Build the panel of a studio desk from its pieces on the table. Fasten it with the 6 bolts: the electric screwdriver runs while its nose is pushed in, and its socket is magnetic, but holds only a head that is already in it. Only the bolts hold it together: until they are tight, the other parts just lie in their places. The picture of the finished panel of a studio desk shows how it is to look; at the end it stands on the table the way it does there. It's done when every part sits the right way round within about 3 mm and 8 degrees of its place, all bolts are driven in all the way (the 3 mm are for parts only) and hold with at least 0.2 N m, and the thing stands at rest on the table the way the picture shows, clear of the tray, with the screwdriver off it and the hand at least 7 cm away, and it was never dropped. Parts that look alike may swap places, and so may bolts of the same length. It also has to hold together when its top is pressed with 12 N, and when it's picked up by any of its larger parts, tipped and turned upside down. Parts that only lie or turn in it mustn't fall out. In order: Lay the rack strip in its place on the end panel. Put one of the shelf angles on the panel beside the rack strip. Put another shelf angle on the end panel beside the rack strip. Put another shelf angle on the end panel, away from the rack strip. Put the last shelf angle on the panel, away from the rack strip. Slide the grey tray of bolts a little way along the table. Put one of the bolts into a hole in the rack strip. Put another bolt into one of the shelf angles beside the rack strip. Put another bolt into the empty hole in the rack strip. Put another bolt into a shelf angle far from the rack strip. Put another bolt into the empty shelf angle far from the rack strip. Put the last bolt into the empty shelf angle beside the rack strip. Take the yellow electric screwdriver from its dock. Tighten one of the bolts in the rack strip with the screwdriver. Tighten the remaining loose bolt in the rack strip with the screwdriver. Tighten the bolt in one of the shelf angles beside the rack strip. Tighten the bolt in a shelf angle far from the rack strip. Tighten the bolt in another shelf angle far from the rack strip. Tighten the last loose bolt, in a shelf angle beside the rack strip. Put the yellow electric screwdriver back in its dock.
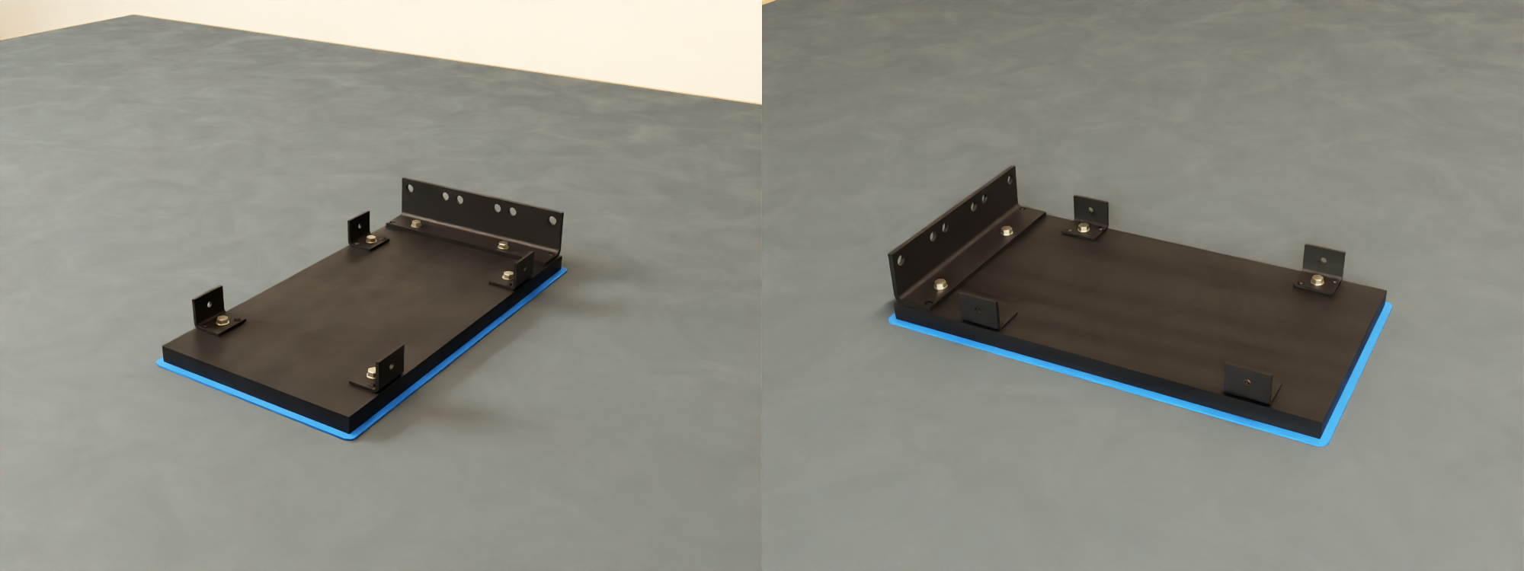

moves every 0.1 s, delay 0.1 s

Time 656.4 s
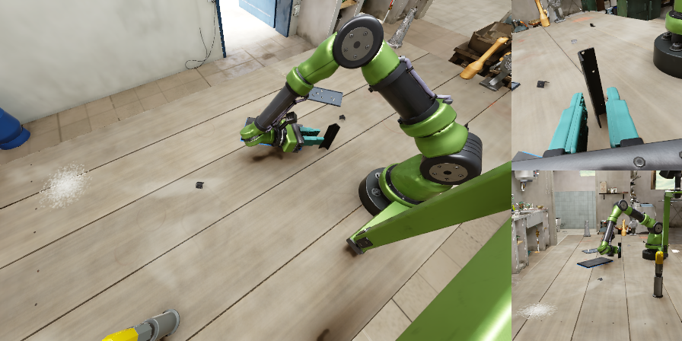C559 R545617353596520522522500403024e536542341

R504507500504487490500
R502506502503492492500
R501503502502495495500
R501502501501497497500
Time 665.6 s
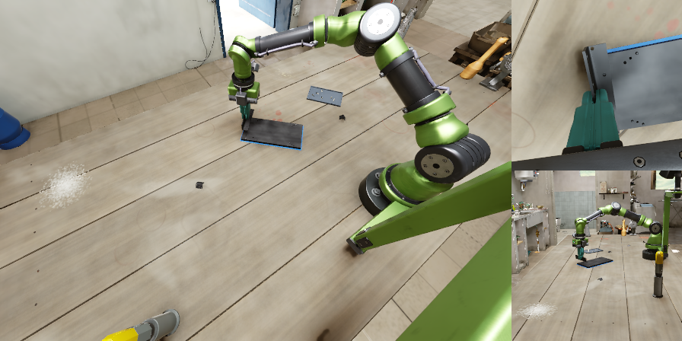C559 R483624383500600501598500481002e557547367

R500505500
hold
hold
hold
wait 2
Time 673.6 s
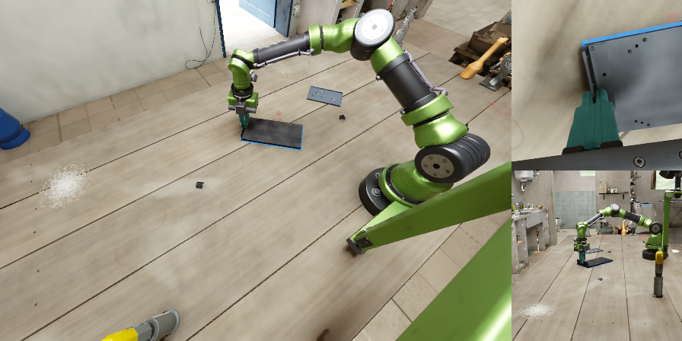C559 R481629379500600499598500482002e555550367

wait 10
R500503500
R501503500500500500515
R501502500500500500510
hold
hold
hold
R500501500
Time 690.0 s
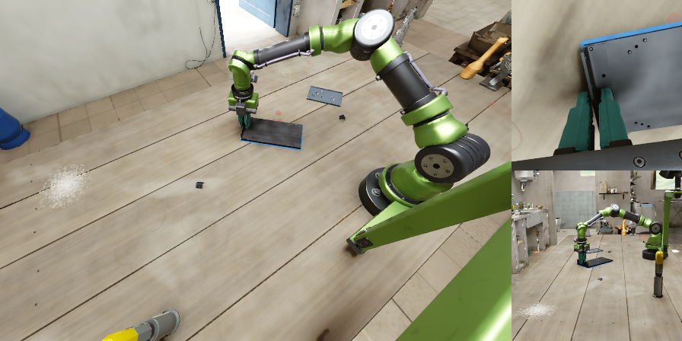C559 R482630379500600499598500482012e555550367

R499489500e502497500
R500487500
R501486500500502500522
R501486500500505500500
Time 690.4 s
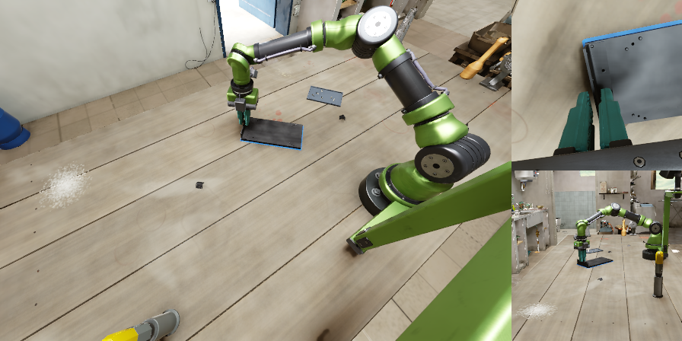C559 R482625379500600499598500482012e556549367

R505489501499511500500
R511491501499518500500
R516493502500524500500
R519494503499527501500
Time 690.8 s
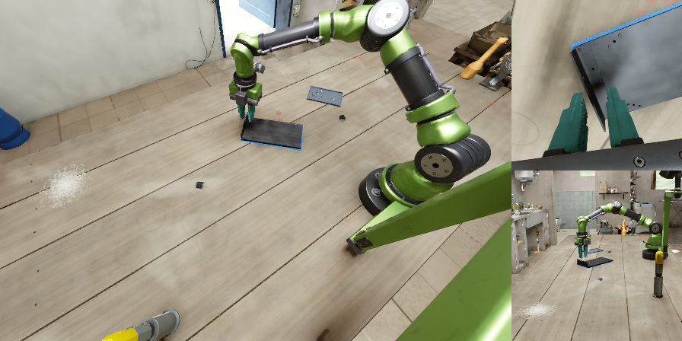C559 R485620379499600499592500461032e559545367

R521495504499529501500e522490505
R522496504499530500500
R522497504499529500500
R521497504499529501500
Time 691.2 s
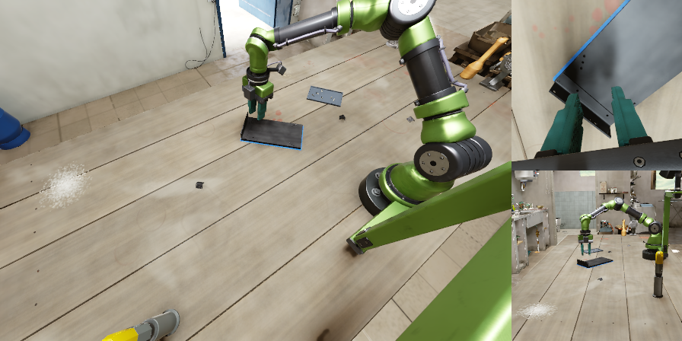C559 R494618381498600498567500426034e568540368

R521497503499530501500
R522497503499530501500
R521498503500529500500e518489497
R520498503500529500500
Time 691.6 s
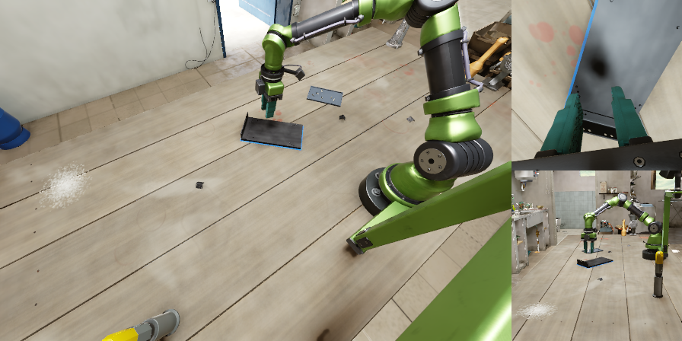C559 R504617383495600499528500404034e576534367

R519498504500529501500
R520498504500530501500
R520499503500530501500
R520500503500529501500
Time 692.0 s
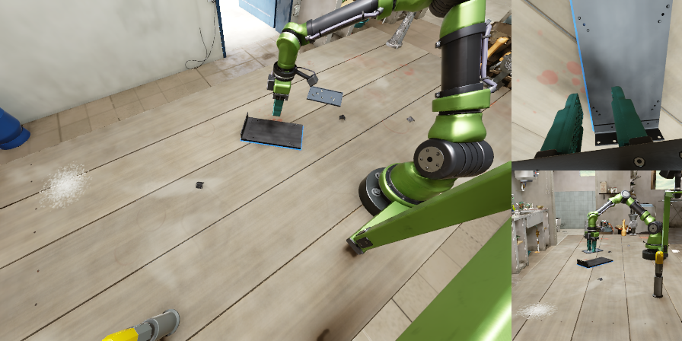C559 R512616384494600501483500401034e583528364

R520500503500529501500e512490491
R521499503500529501500
R521499504500529501500
R521499504500530500500
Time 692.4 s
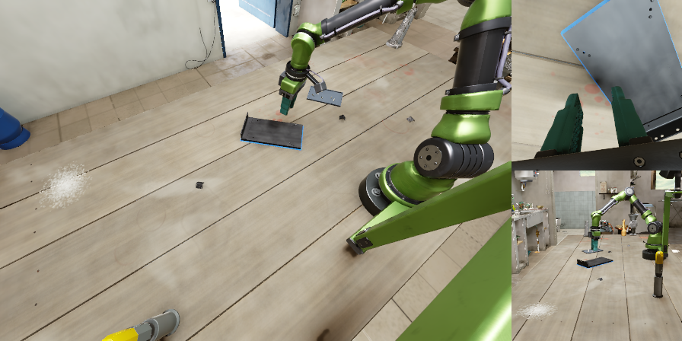C559 R521616386493600504442500418034e589523360

R520499504501530500500
R520500504501529500500e506491489
R521500505501529500500
R520500505501529500500
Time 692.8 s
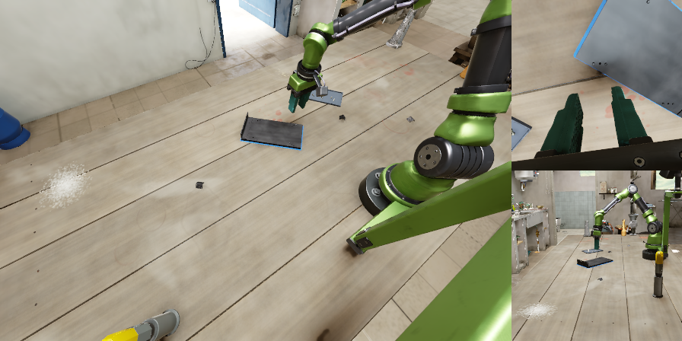C559 R530616388496600508412500452034e592518354

R520500505501529501500
R520500505501530501500
R519500505501530500500
R519500505501529499500
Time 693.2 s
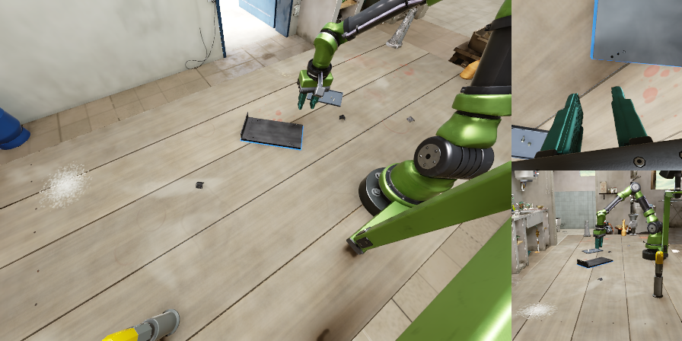C559 R539616390499599511400500495034e593515349

R519500504501529499500e502497495
R520501505501529500500
R521502505501529500500
R521502504501529499500
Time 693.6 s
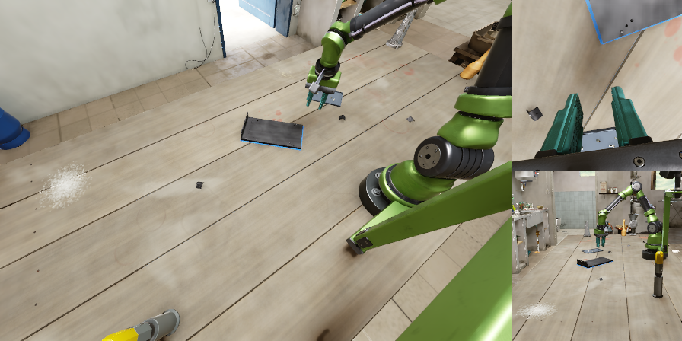C559 R548616392504599511408500539034e593513346

R520502504501529499500
R520503504500530499500
R521504504500530499500
R521505503501529499500
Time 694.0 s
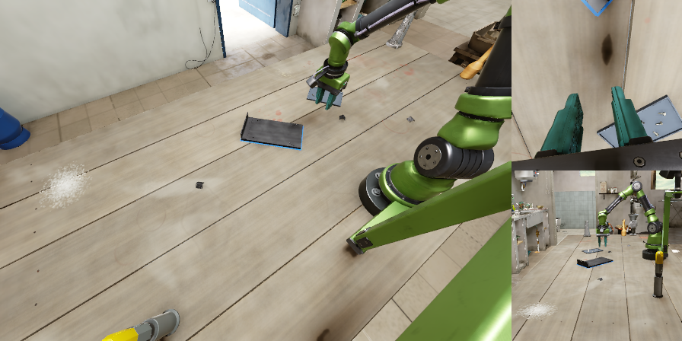C559 R557618394511599508434501575034e593512345

R521505502501529499500
R523506502501529499500
R524507502500529499500e505502504
R523509501500529499500
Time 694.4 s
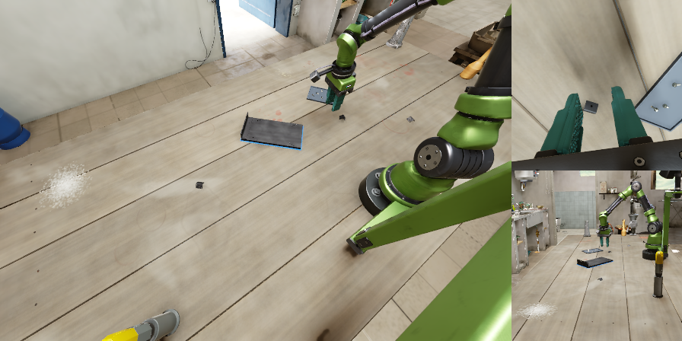C559 R566620396515599504473500596034e592512345

R521509500500528499500
R518510500500525499500
R514511500500520499500
R508512500500515499500
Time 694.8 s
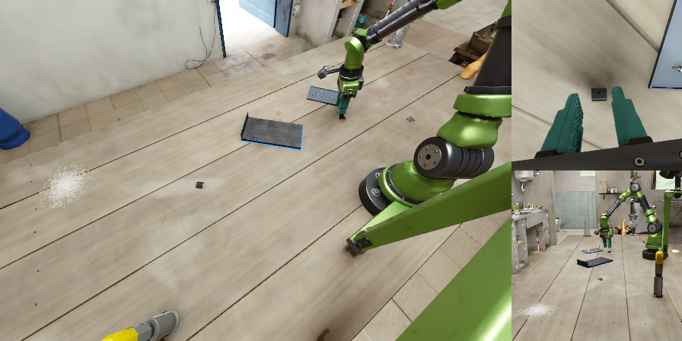C559 R575624396516599497513501599034e594514348

R503510501500509500500
R501507501500505500500
R501504500
R500502500
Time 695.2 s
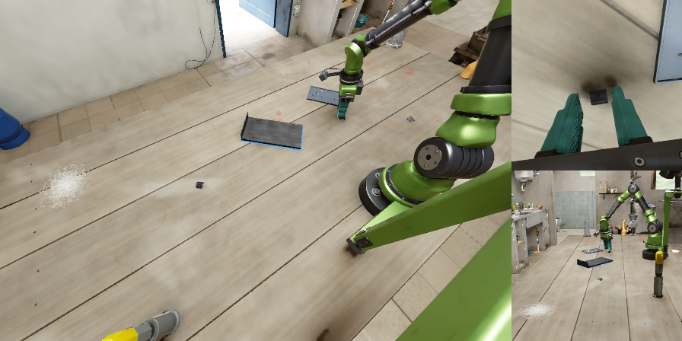C559 R577628396516599495526501597034e594516351

hold
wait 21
R500501500500500500497
R500503500500500500496
R500506500500500500509
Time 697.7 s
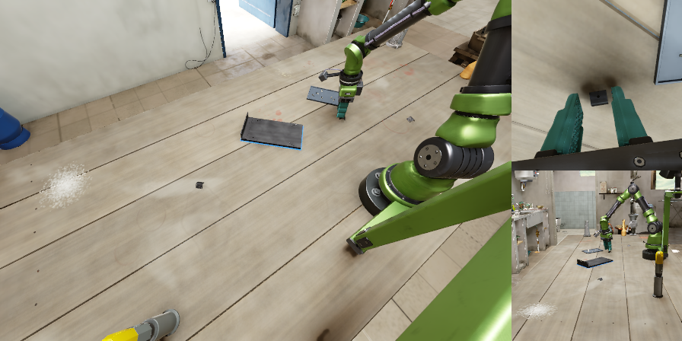C559 R577629396516599495526501597034e593516351

R500509500
R500510500
R500508501501500500497e503504505
R499506501
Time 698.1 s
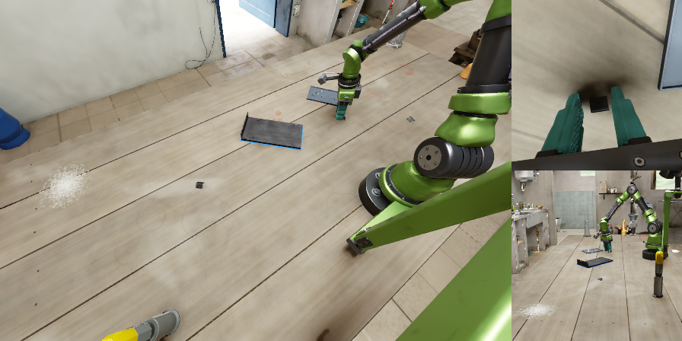C559 R577632396516599495526501597033e593518354

R500504500
R500502500
R500501500
hold
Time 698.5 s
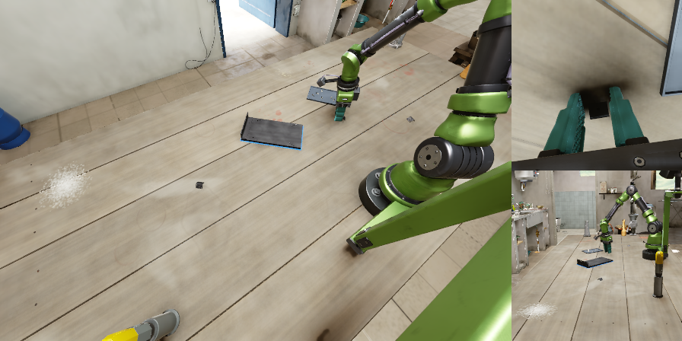C559 R577634396516599496526500597030e594519355

R500500500500500500497
R500500500500500500496
hold
R500500500500500500497
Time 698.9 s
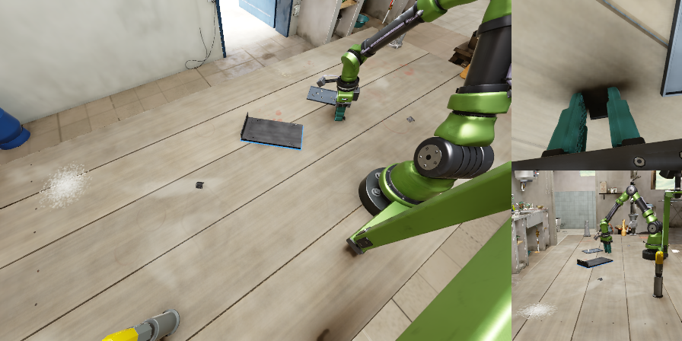C559 R577634396516599496526500597026e594519355

hold
R500500500500500500497
hold
R500500500500500500497
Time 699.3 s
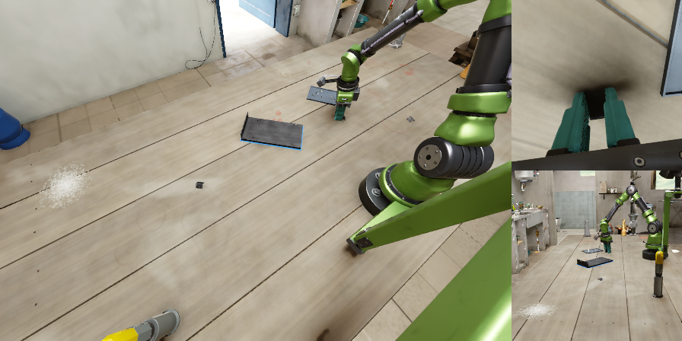C559 R577634396516599496526500597021e594519355

hold
hold
R500500500500500500496
R500500500500500500509
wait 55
R500498500500499500500
R499494500500495501500
R498491498500490501500
R497491495500484502500
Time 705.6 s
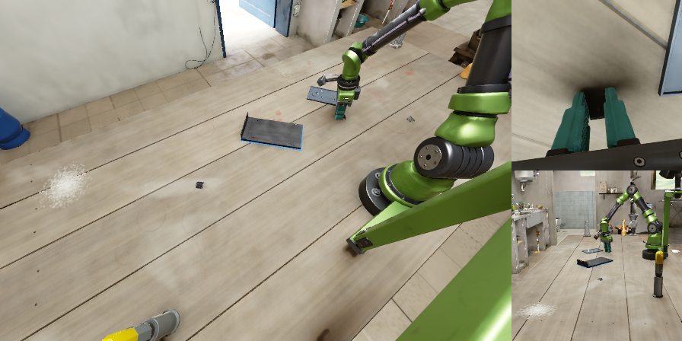C559 R576632396516599497521500598021e594518354

R495492492500478503500
R493493490500474504500
R492494490500472505500
R492494489498471506500
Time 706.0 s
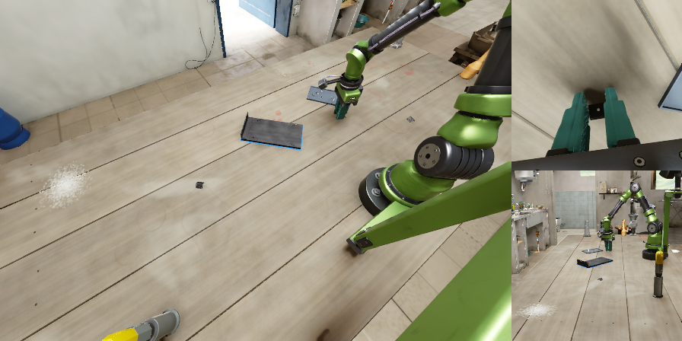C559 R574629393511599502486500599021e596514349

R492495489497472507500
R492495489496473509500e519499496
R492496489493474511500e519501499
R492497489490475513500e513503503
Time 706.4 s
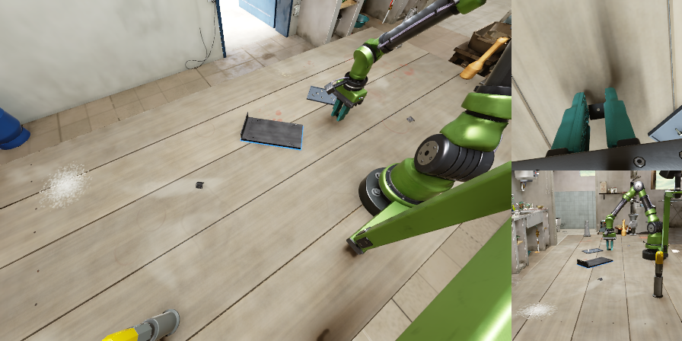C559 R570627388499600499447500585021e601513345

R492497490489476514500e509506508
R493497491487478514500e507509514
R494498491484479513500e504513520
R494498492482479513500
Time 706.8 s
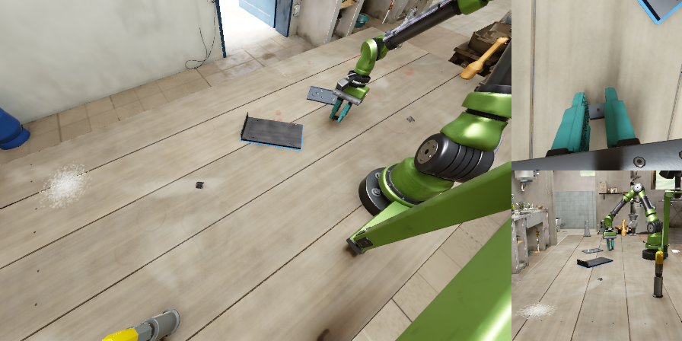C559 R567625383482596477421500561021e606515348

R494499492481480512500
R495499492480481510500
R495499492479481509500
R495499493478482508500
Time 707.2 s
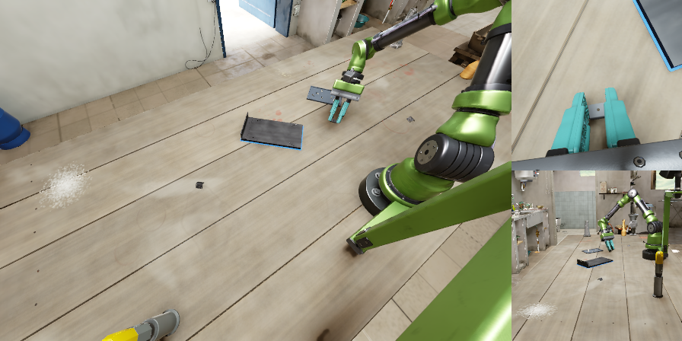C559 R565625380479580444406500535021e609526361

R495499493477482506500
R495501494477482504500
R495503497478483502500
R496506503480484501500
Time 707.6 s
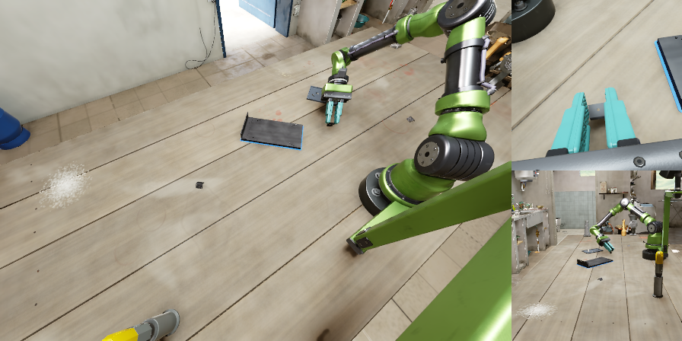C559 R563625377493555417400500508021e605543375

R497508508484488500500
R498507509491494500500
R499505508496498500500
R500503507
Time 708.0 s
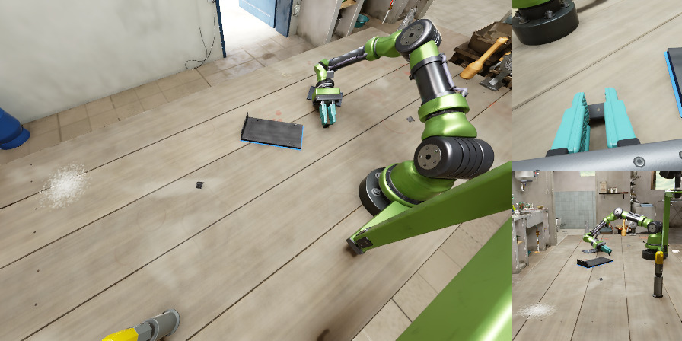C559 R562628381506538408400500494021e595559383

R500503507
R500502506
R500502504
R501502503
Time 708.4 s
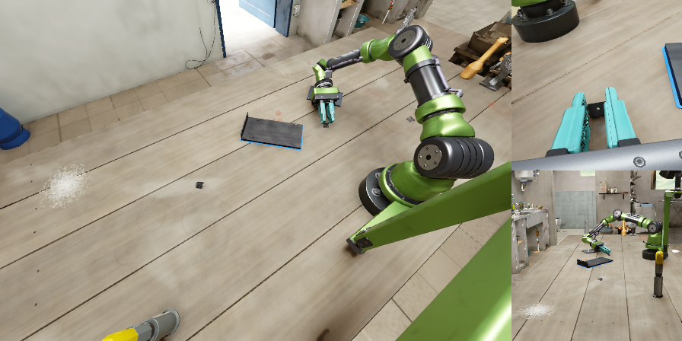C559 R561629383506537407400500494021e593562384

R500501503
R500501502
hold
hold
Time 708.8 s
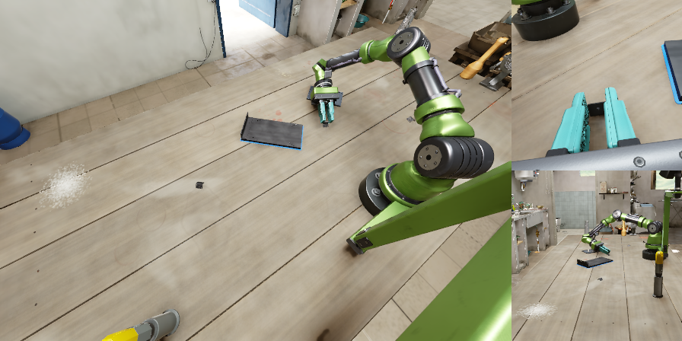C559 R561629384506537407400500494021e592563384

hold
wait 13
R500501501
R500502502
R500502502
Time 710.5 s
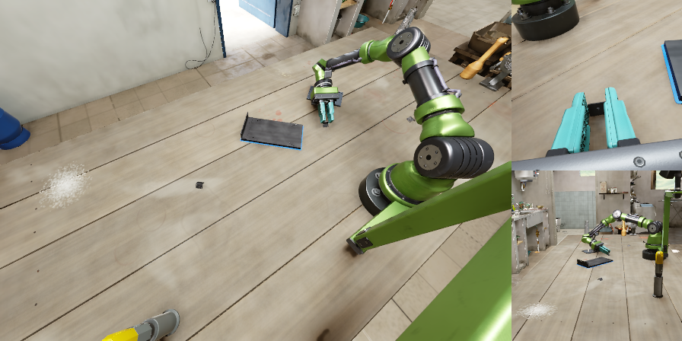C559 R561629384506537407400500494021e592564384

R500503502
R500503502
R500503502
R500502502
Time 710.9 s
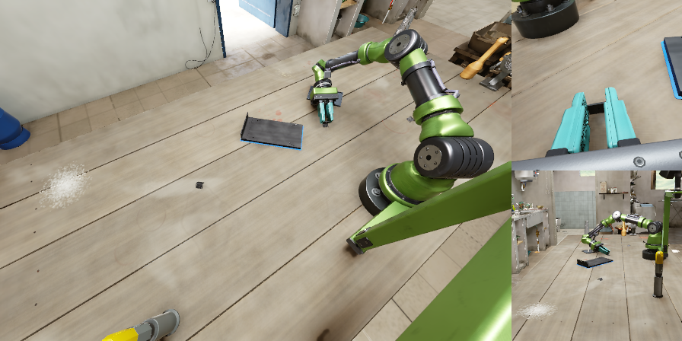C559 R561630385506537407400500494021e592565384

hold
R500501501
hold
hold
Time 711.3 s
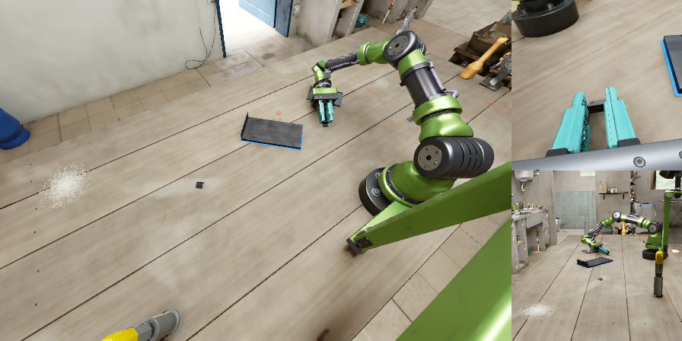C559 R561631386506537407400500494021e591566384

hold
hold
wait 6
R500501501501499500515
R500501501501499500512
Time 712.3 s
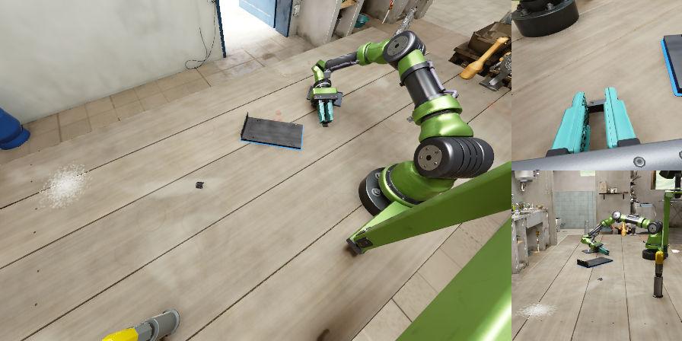C559 R561631386506537407400500494021e591566384

hold
hold
R500499500
R500496500503501500500
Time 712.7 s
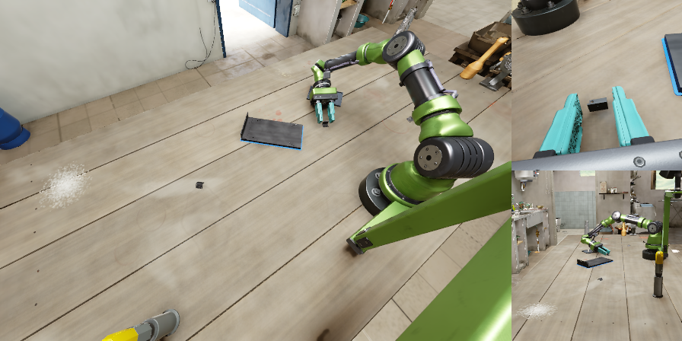C559 R561631386507538408400500493033e591566384

R500493500507500501500
R500494501514500501500
R500496502520500501500
R500497503524501501500e519460484
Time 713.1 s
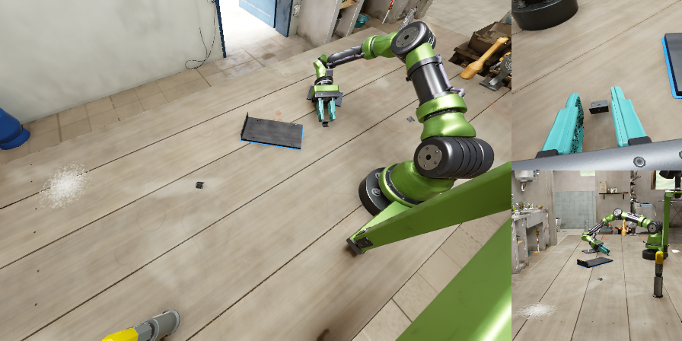C559 R561629386506548412400500493033e594558383

R500498503527501502500
R499499503528500502500
R499499503528500501500
R500499503528500501500
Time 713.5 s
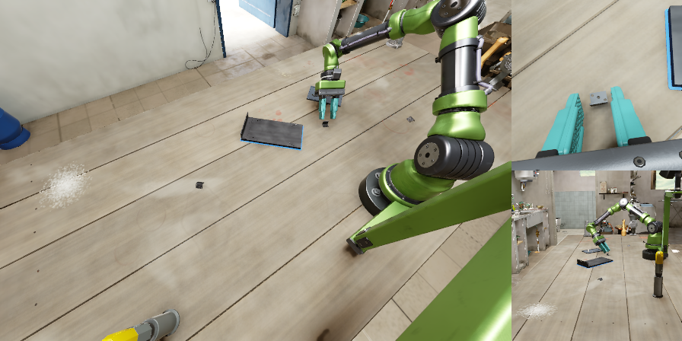C559 R561628387504578437400500493033e601540374

R500499504527500502500e509465469
R500499504525500502500
R500499503523500501500
R499500502519500501500
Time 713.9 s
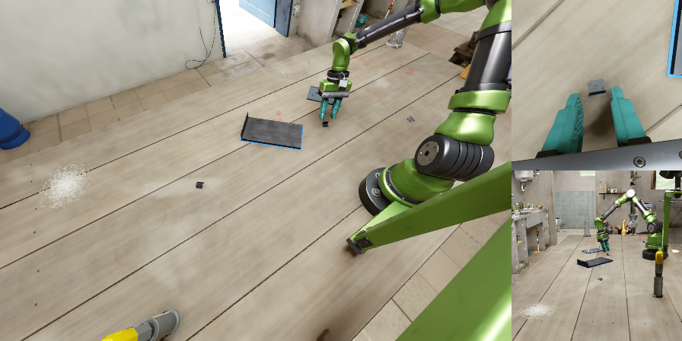C559 R561628388502596473400500494033e605525361

R499501502514500501500
R500501501508500501500
R500502500504500500500
R499501501502500500500
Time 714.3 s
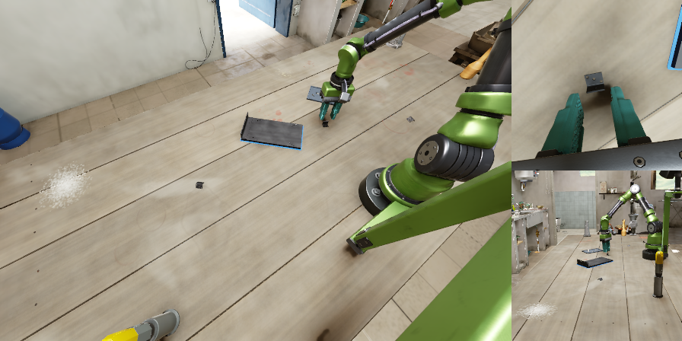C559 R561628389500600494400500494033e603518353

hold
R500500500
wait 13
R500500500500500500497
R500503500500499500507
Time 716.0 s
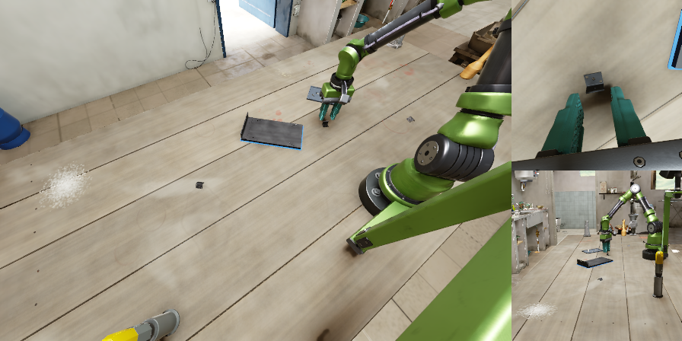C559 R561628389500600496400500494033e603518353

R500507500
R500509500500499500500
R500509500
R499508500
